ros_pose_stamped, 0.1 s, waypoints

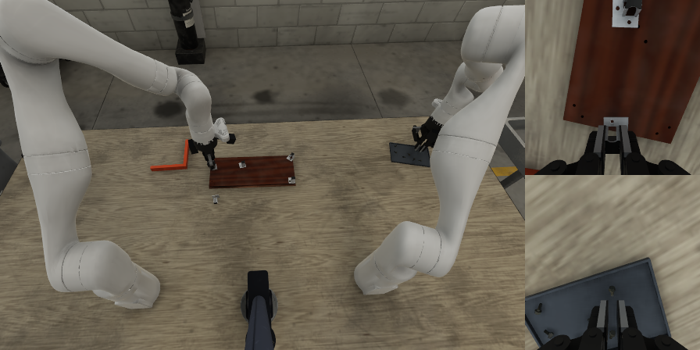R 511 -642 44, 0 0 -100, -53 -85 0, 8. L 465 149 62, 0 0 -100, -97 -23 0, 12. Camera -90 -4 813, 55 -3 -84, -5 -100 0
right_pose: {position: {x: 0.5109, y: -0.6418, z: 0.0440}, orientation: {x: -0.961, y: 0.276, z: 0.001, w: 0.002}}
right_gripper: {position: 0.0080}
left_pose: {position: {x: 0.4648, y: 0.1485, z: 0.0623}, orientation: {x: -0.784, y: 0.620, z: 0.002, w: 0.001}}
left_gripper: {position: 0.0119}

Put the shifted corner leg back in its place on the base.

right_pose: {position: {x: 0.5105, y: -0.6420, z: 0.0433}, orientation: {x: -0.961, y: 0.276, z: 0.002, w: 0.002}}
right_gripper: {position: 0.0090}
left_pose: {position: {x: 0.4941, y: 0.1462, z: 0.0777}, orientation: {x: -0.731, y: 0.682, z: 0.003, w: 0.000}}
left_gripper: {position: 0.0001}
